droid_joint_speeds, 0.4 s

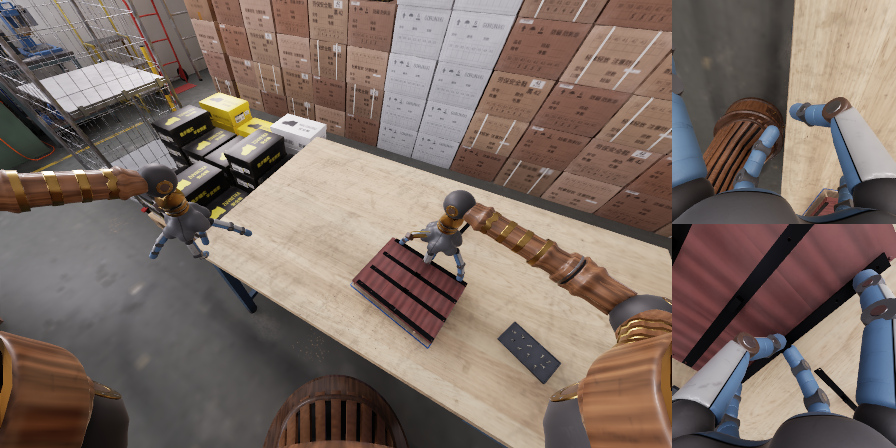R joints 69 63 -100 110 61 -91 84, 588 -345 64, -1 0 -100, 74 -67 0, 2, tips 0 -10 179, 116 0 177, 0 12 178, -115 0 177. L joints 71 100 -114 114 89 -64 -121, 570 435 167, -1 1 -100, 95 31 0, 28, tips 0 24 179, 146 0 157, 0 -24 179, -146 0 157. Torso joints 355. Base. Head 0 50. Camera 113 1 835, 64 0 -77, 0 -100 0

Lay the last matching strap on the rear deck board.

[0.00, 0.00, 0.00, 0.00, 0.00, 0.00, 0.00, 0.97, 0.000, -0.031, 0.015, 0.000, 0.000, 0.000, 0.000, 0.041, 0.023, 0.000, 0.000, 0.000, 0.00, 0.00, 0.00, 0.00, 0.00, 0.00, 0.00, 0.86, 0.000, 0.000, 0.000, 0.000, 0.000, 0.000, 0.000, 0.000, 0.000, 0.000, 0.000, 0.000, -0.001, 0.000, 0.000, 0.000, 0.00, 0.00]
